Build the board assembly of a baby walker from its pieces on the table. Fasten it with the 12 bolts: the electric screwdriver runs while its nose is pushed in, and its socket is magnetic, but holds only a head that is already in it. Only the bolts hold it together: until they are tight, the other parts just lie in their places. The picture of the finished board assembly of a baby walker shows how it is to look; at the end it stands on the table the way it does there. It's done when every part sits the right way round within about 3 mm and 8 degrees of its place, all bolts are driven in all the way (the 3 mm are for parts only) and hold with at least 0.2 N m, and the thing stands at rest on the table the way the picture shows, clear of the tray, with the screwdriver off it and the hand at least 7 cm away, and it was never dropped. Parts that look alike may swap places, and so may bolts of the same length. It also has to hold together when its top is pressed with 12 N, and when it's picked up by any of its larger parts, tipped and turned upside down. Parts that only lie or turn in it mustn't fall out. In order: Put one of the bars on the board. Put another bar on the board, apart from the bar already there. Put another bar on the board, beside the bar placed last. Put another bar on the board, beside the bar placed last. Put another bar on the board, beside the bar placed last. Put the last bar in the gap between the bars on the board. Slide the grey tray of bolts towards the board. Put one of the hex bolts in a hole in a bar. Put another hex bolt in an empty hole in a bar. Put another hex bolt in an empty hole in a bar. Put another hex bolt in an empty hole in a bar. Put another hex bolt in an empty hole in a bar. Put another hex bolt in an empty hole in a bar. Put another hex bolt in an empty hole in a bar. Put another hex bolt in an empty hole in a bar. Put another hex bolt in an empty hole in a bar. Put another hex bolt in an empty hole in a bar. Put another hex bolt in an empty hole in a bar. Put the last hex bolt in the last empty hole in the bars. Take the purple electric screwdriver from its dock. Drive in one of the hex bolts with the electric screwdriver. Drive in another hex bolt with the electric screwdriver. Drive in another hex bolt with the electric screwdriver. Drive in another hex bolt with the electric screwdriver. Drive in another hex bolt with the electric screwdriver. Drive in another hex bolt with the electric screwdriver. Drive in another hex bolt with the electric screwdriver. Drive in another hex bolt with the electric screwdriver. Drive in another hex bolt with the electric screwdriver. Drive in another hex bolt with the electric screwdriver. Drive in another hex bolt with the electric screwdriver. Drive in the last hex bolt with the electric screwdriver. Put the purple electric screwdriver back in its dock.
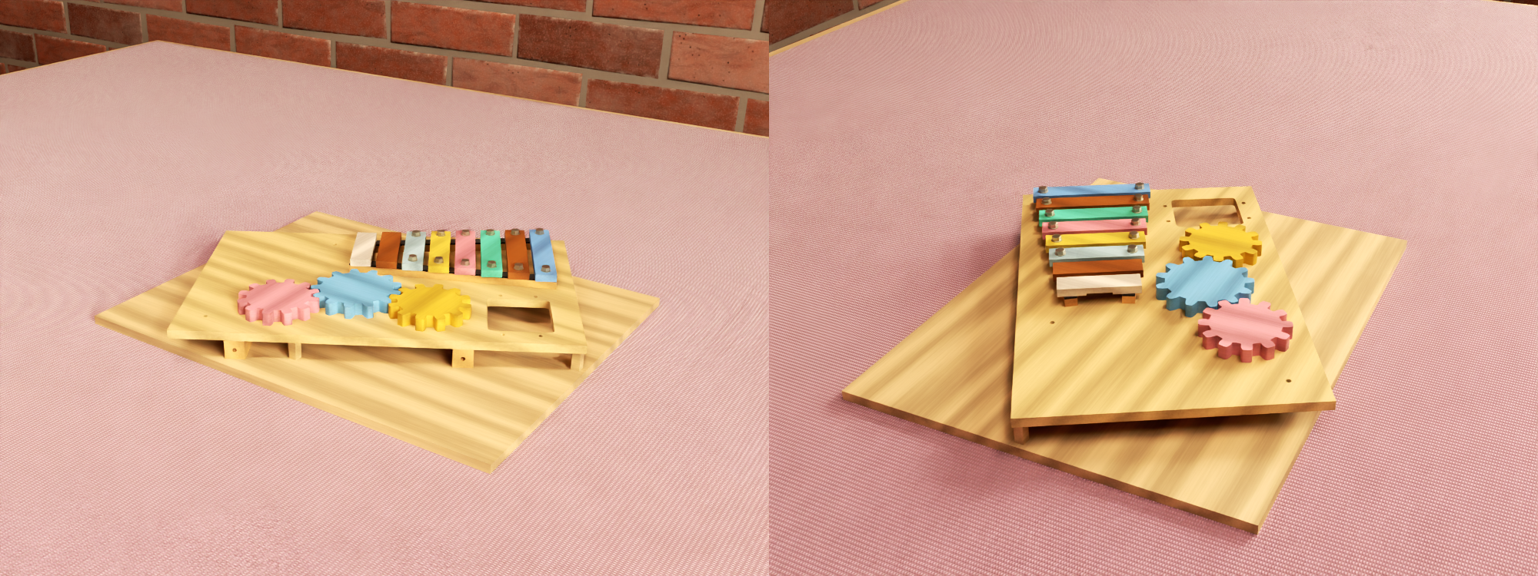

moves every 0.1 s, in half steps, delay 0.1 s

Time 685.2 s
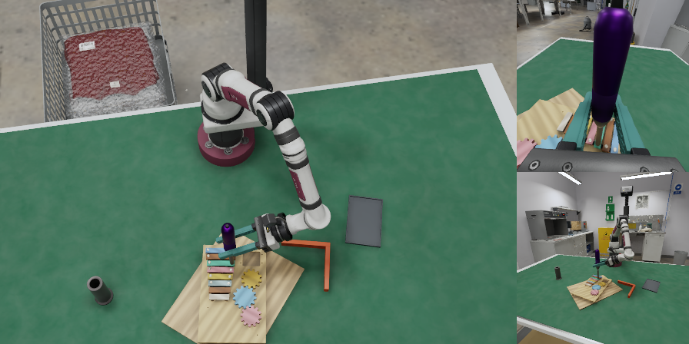C560 R471839395408535483482500598030

R500504500
hold
hold
R500504500
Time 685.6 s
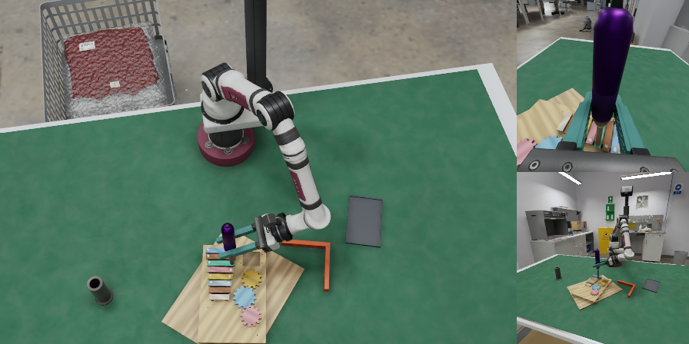C560 R471839395408535483482500598030

hold
hold
R500504500
hold
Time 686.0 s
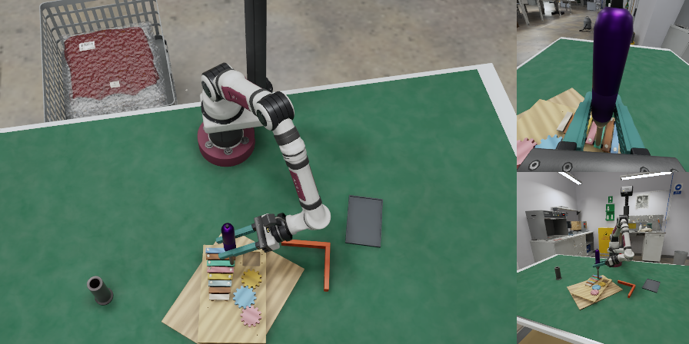C560 R471839395408535483482500598030

R500504500
hold
R500504500
hold
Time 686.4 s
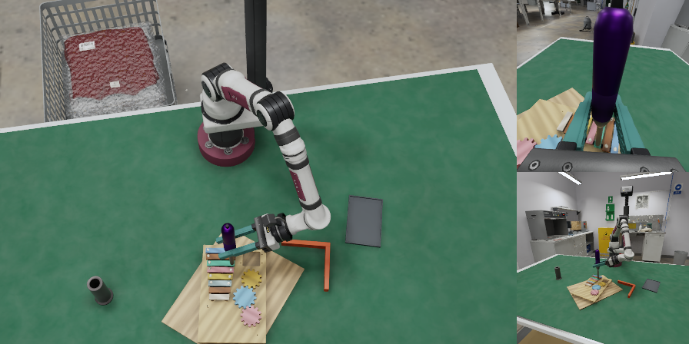C560 R471839395408535483482500598030

R500504500
R500506500
hold
hold
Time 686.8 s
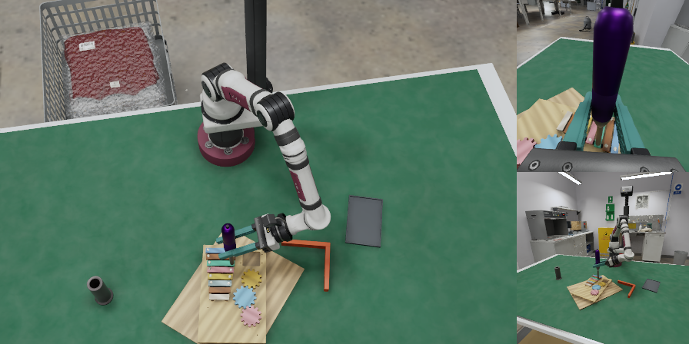C560 R471840395408535483482500598030

R500506500
hold
hold
hold
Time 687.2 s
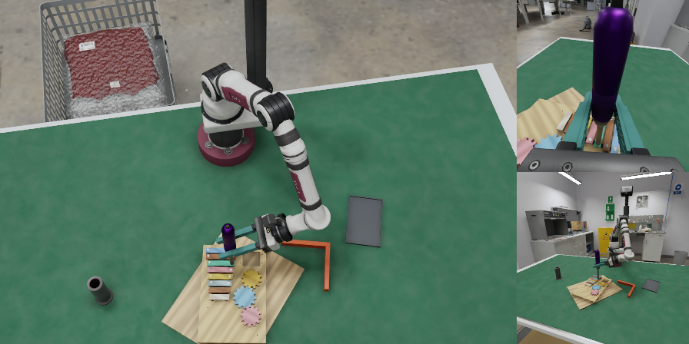C560 R471840395408535483482500598030

hold
hold
hold
hold
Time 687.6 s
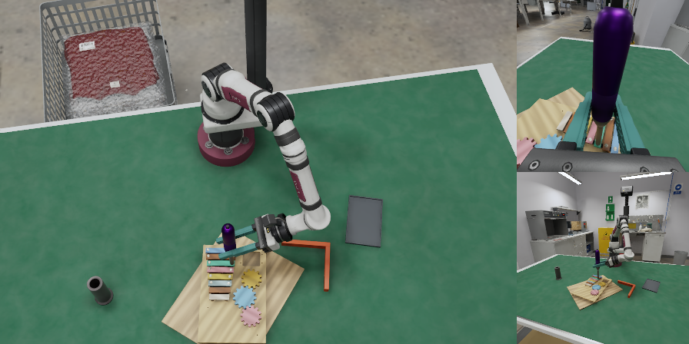C560 R471840395408535483482500598030

hold
hold
hold
hold
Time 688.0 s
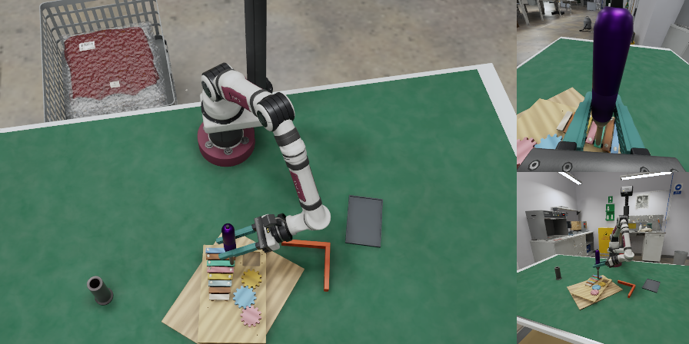C560 R471840395408535483482500598030

hold
hold
R499500498500496500500
R500494497500492500500
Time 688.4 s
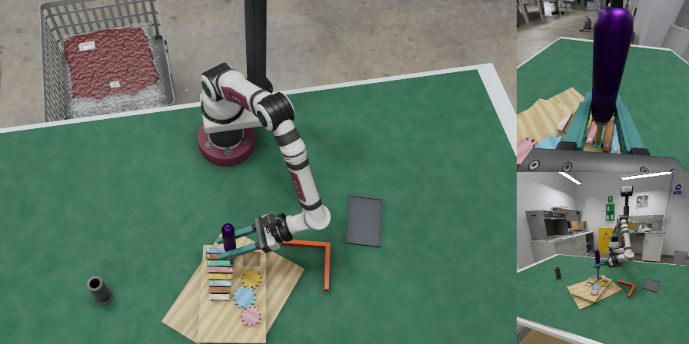C560 R471840395408535483482500598030

R502494499500492500500
hold
R500496500
R500494500
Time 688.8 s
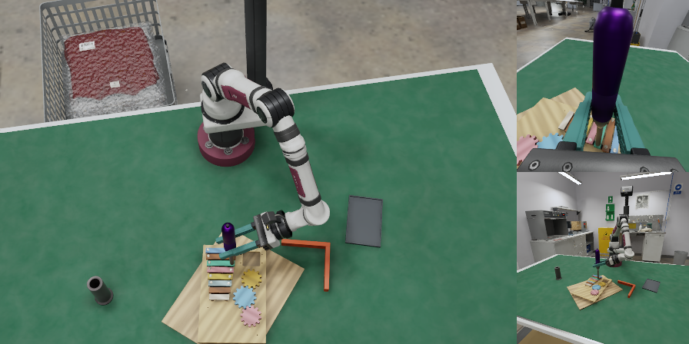C560 R471839395409535479478500597030

R500492500
R500492500
R500494500
hold
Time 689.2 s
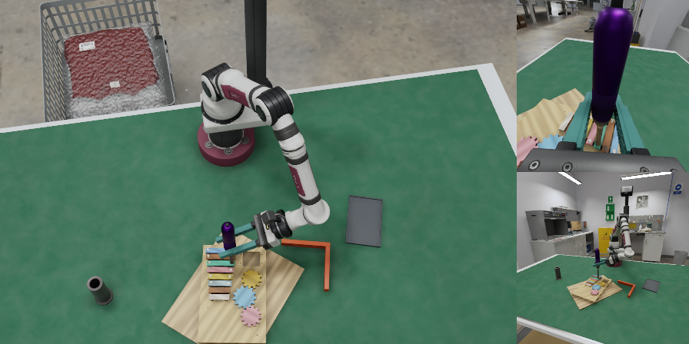C560 R471838395409535479478500597030

hold
hold
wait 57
R502494506500502500500
R502488516500506500500
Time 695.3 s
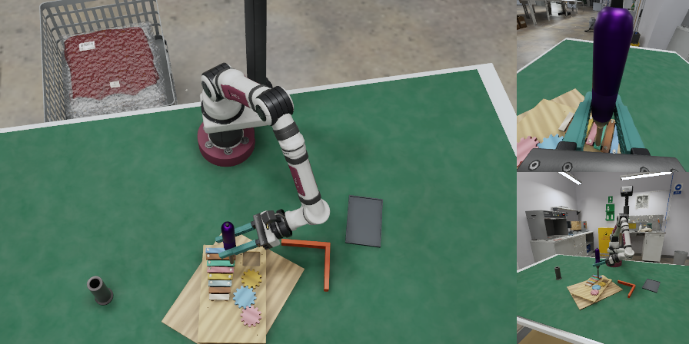C560 R471837395409535479478500598030

R503490520500508500500
R504498522500510500500
R503502518
hold
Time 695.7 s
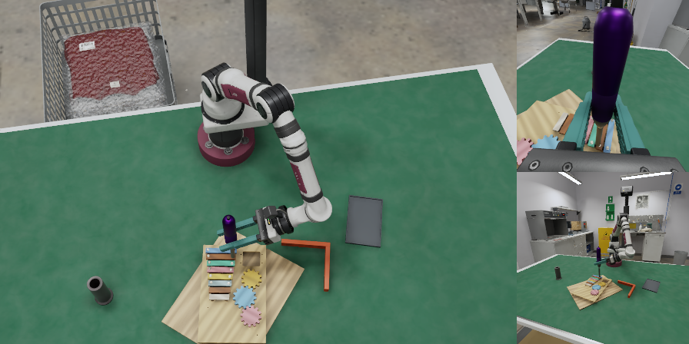C560 R472836399408536485484500599030

hold
R500500500
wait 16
R500500497500496500500
hold
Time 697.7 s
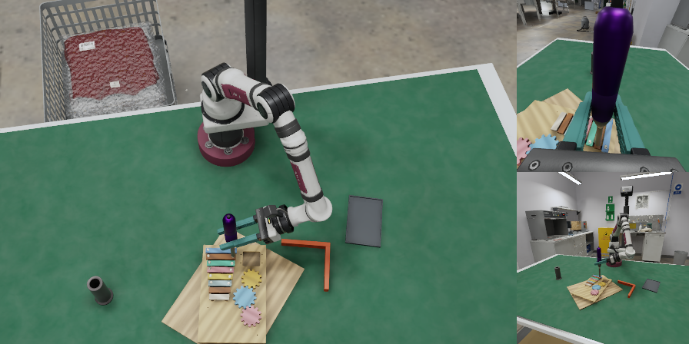C560 R472837400408536485484500599030

hold
hold
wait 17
R500502500
R500504500
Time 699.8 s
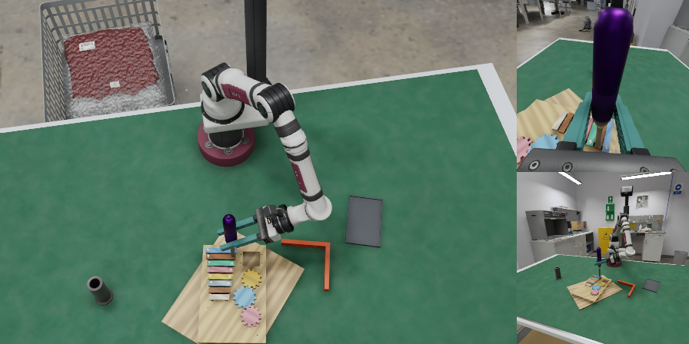C560 R472837399408536483482500598030

R500506500
R500506500
R500504500
R500504500
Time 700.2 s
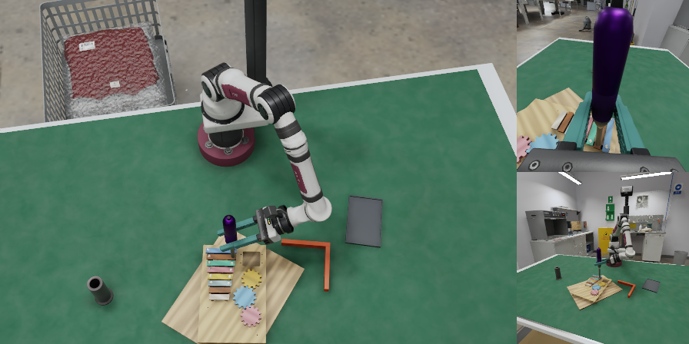C560 R472838399408535483482500598030

R500504500
R500504500
hold
R498504501
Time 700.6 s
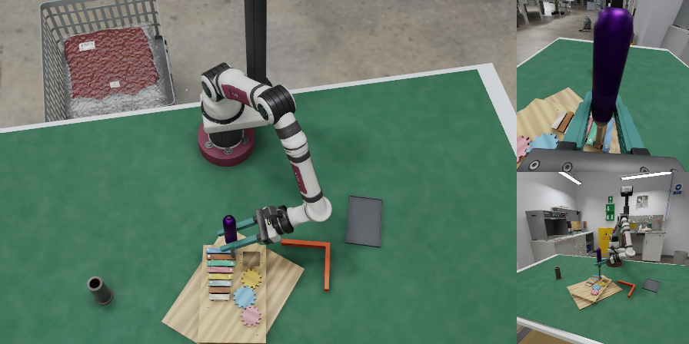C560 R472838399408536483482500598030

R498504501
R498504501
hold
hold
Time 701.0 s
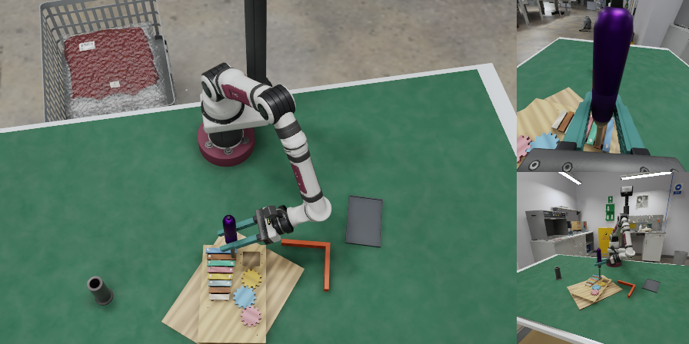C560 R472838399408536483482500598030

R498504501
hold
hold
R498506501
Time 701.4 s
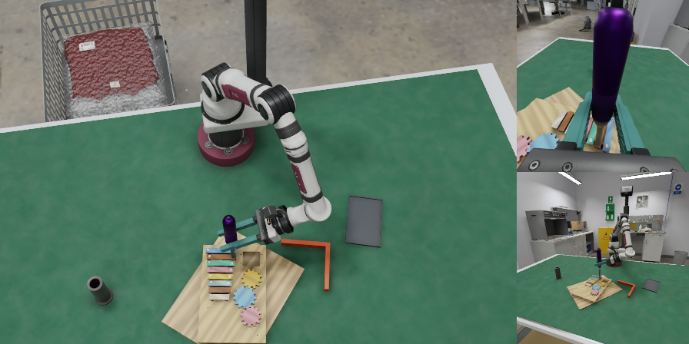C560 R472838399408536483482500598030

hold
hold
hold
hold
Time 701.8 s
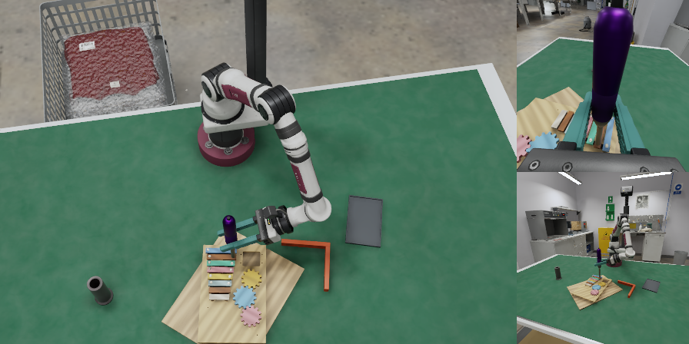C560 R472839399408536483482500598030

hold
hold
hold
R498506501
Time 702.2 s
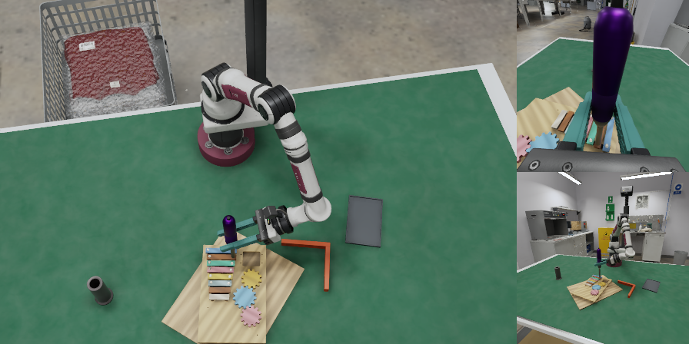C560 R472839399408536483482500598030

hold
hold
hold
hold
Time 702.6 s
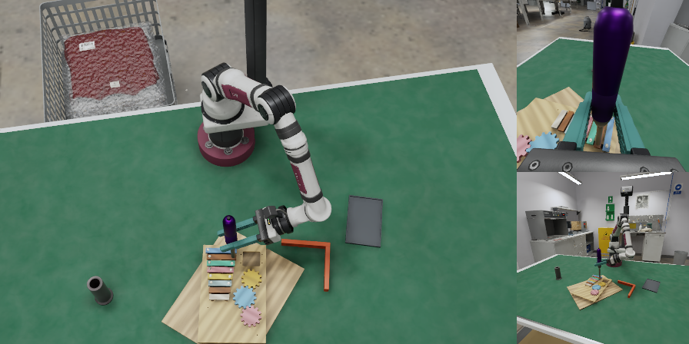C560 R472839399408536483482500598030

R498506501
hold
hold
R500500500500500500500
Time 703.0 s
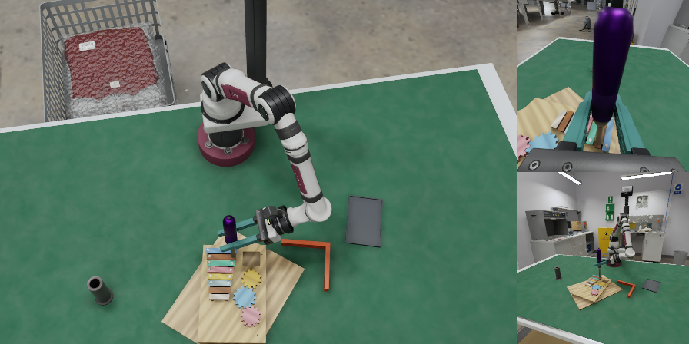C560 R472839400408536483482500598030

hold
hold
hold
hold
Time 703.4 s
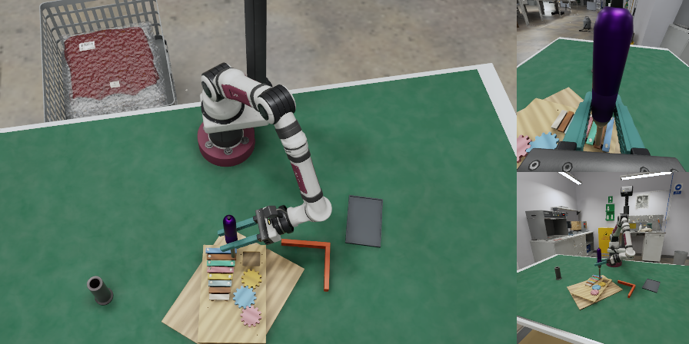C560 R472838399408536483482500598030

hold
hold
hold
hold
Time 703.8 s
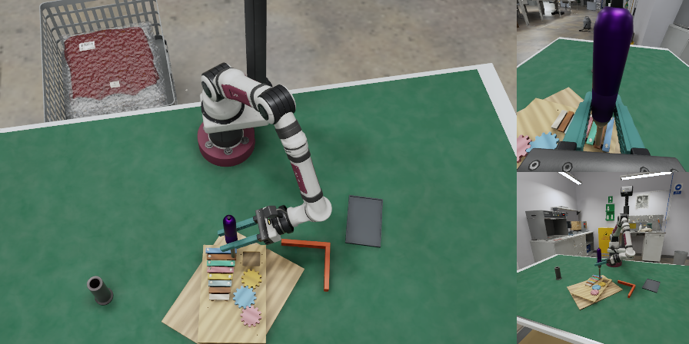C560 R472838399408536483482500598030

hold
hold
R500502500
R498500501500502500500
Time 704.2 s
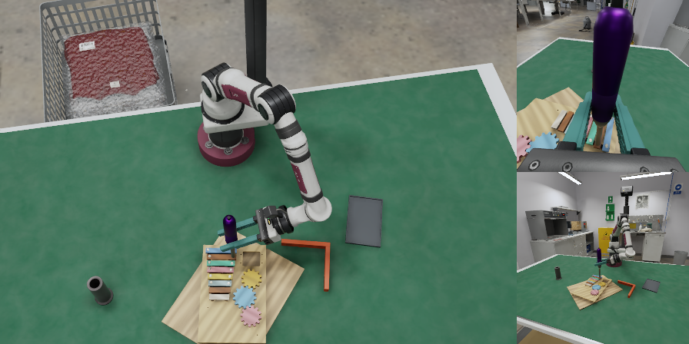C560 R472838399408536483482500598030

R497498502500504500500
hold
hold
hold
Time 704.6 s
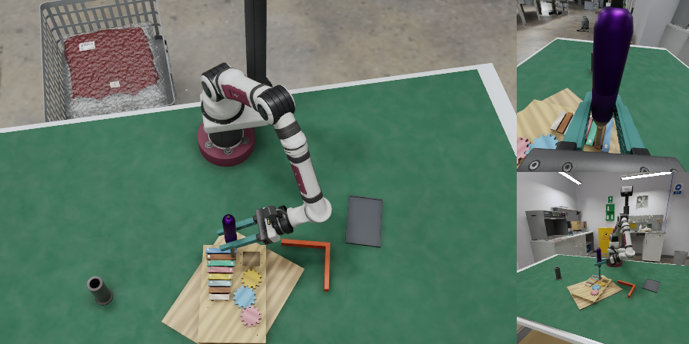C560 R472838400408536485484500599030

hold
hold
hold
hold
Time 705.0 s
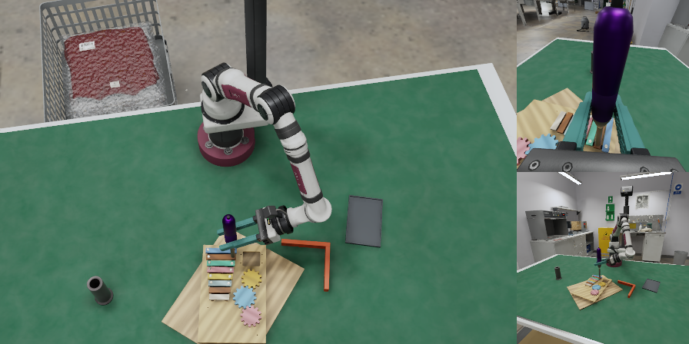C560 R472838400408536485484500599030

hold
hold
hold
hold
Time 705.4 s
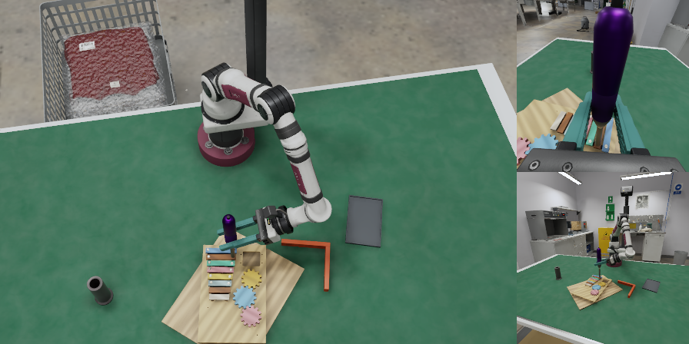C560 R472838400408536485484500599030

R500502500
R500504500
R500504500
R500504500
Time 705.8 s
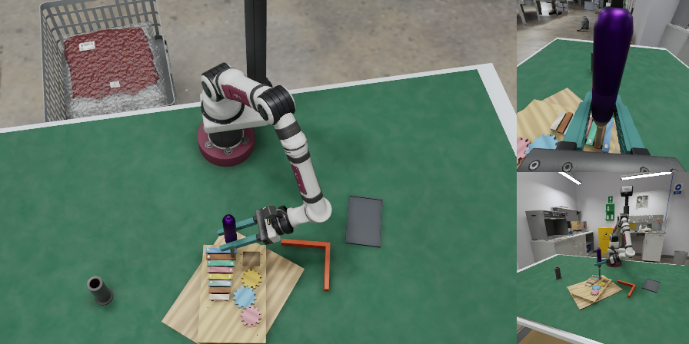C560 R472838400408535485484500599030

R500506500
hold
hold
hold
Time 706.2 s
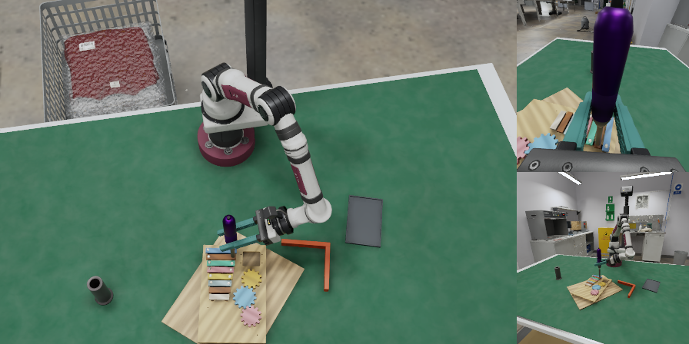C560 R472839400408535485484500599030

hold
hold
R500504500
hold
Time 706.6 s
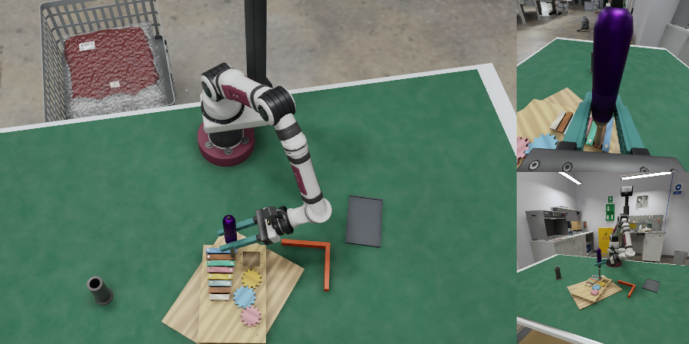C560 R472839400408535485484500599030

hold
hold
R500504500
hold
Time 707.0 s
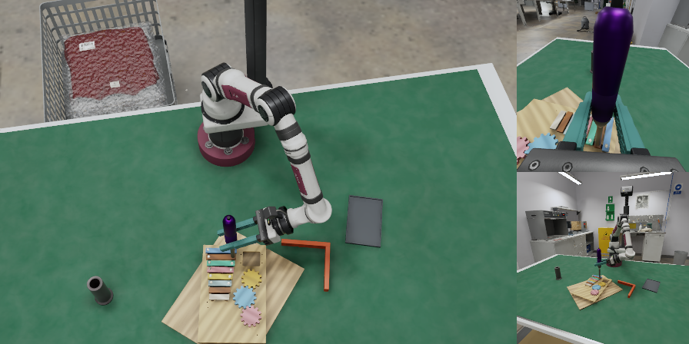C560 R472839400408535485484500599030

hold
R500504500
hold
hold
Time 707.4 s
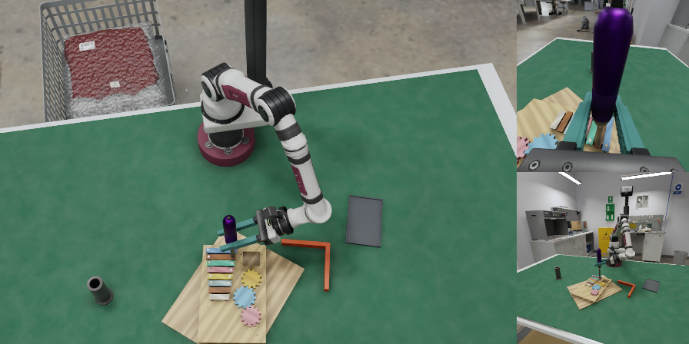C560 R472839400408535485484500599030

hold
R500504500
hold
hold
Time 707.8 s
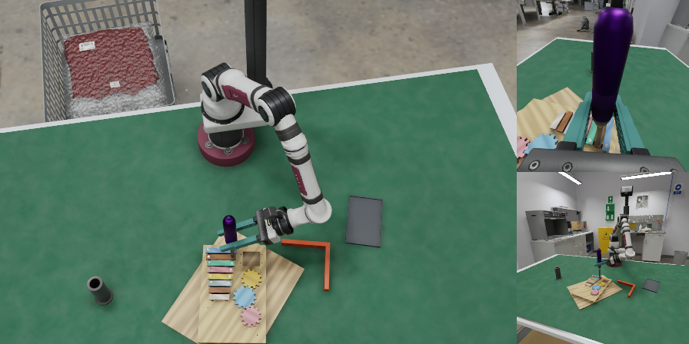C560 R472839400408535485484500599030

hold
R500504500
hold
hold
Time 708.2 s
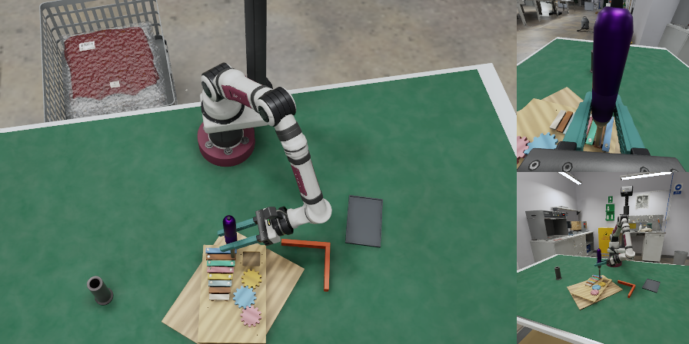C560 R472839400408535485484500599030

hold
R500504500
hold
hold
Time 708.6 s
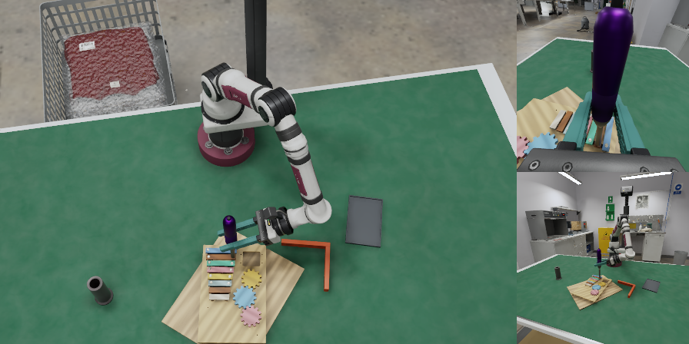C560 R472839400408535485484500599030

hold
R500504500
hold
hold
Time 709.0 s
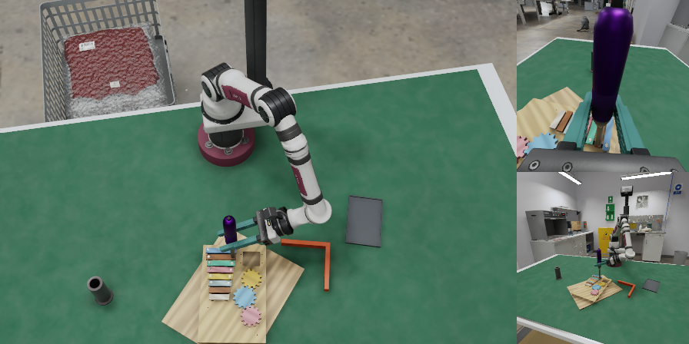C560 R472840400408535485484500599030

R500504500
hold
hold
R500504500
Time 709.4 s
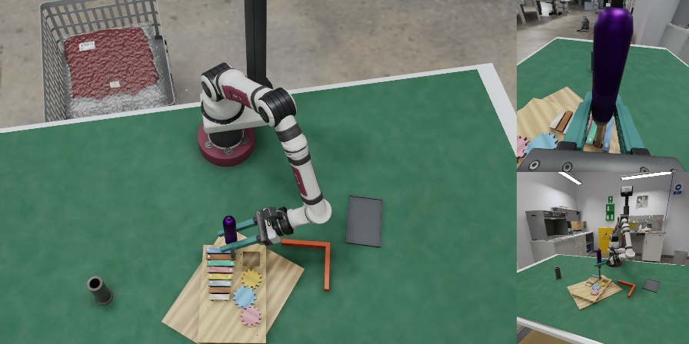C560 R472840400408535485484500599030

hold
hold
R500506500
hold
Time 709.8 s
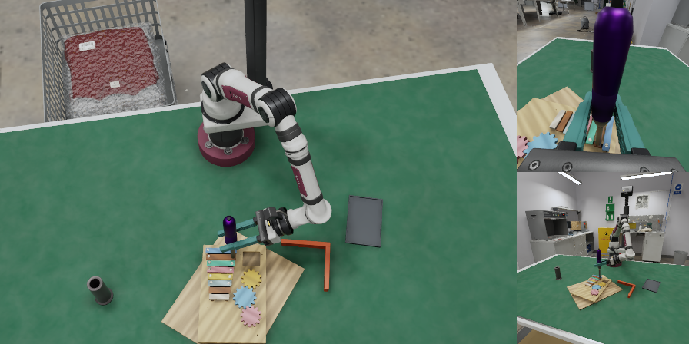C560 R472840400408535485484500599030

hold
hold
hold
hold
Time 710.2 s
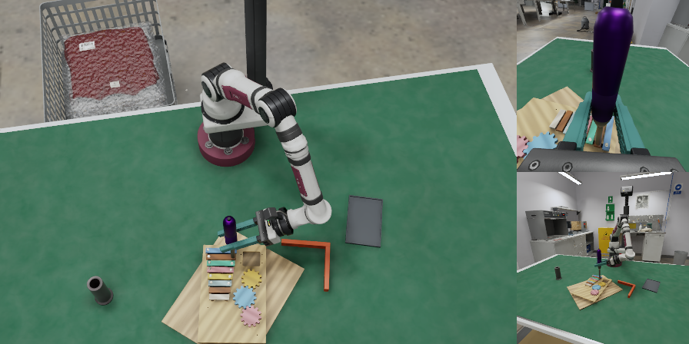C560 R472840400408535485484500599030

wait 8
R500500500500496500500
R500496497500492500500
R500494497500492500500
hold
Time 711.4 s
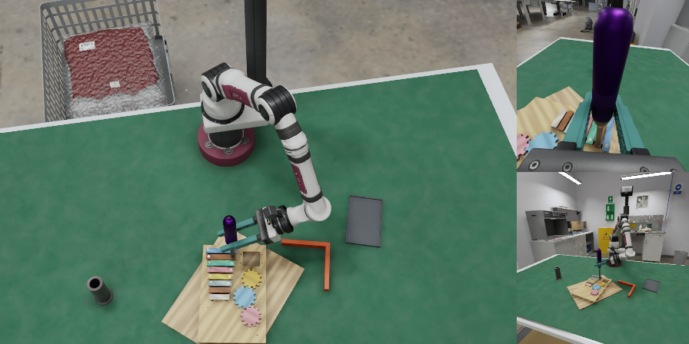C560 R472839399408535481480500598030

R500498500500500500500
R500496500
R500492500
R500488500
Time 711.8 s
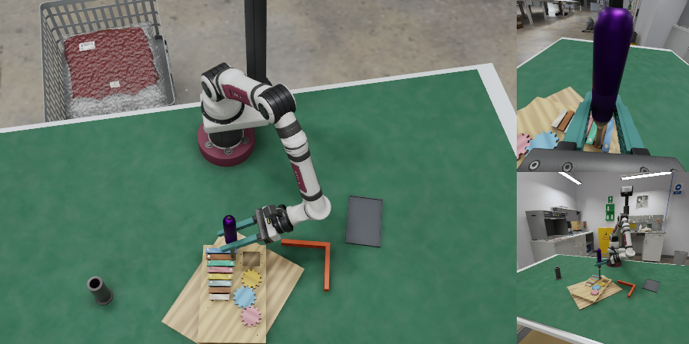C560 R472839399408535481480500598030

hold
hold
hold
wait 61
R501496504
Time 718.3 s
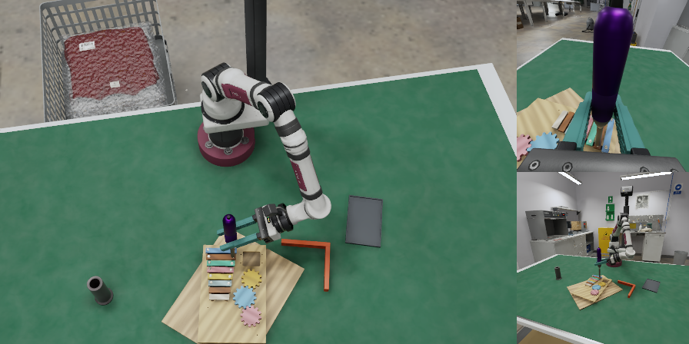C560 R472838399408535481480500598030

R502490513500504500500
R501488519500506500500
R503496520500506500500
R503504518500506500500
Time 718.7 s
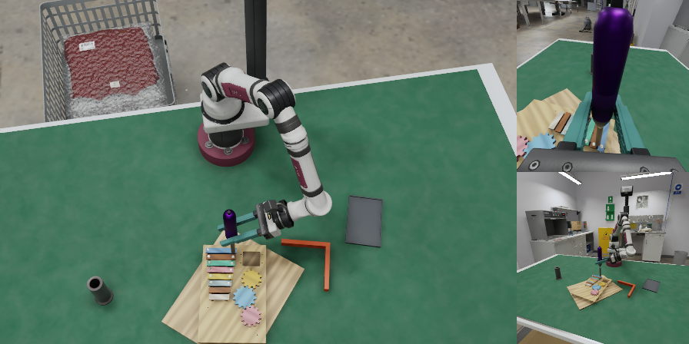C560 R472836402408535483482500598030

hold
R500500503
hold
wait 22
R500502500
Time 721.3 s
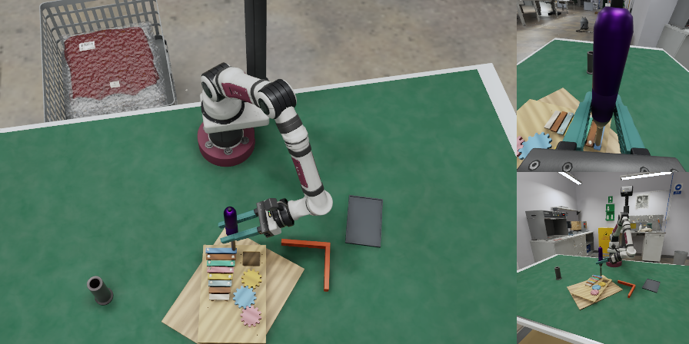C560 R472837404408535485484500599030

R500506500
R500508500
R500508500
hold
